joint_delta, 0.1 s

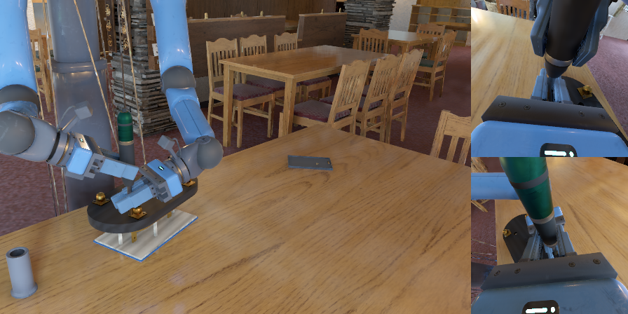R joints 12 13 90 64 -101 102, 528 -108 215, 10 88 -47, 99 -14 -4, 30. L joints -17 20 60 74 -70 88, 526 -127 139, 2 -95 -30, -100 -3 4, 14. Torso joints 724. Base. Camera 1292 -403 573, -74 55 -38, 58 81 3

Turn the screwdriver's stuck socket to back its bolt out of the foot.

R495494516490505507470 L500489514508513505486 B500500500
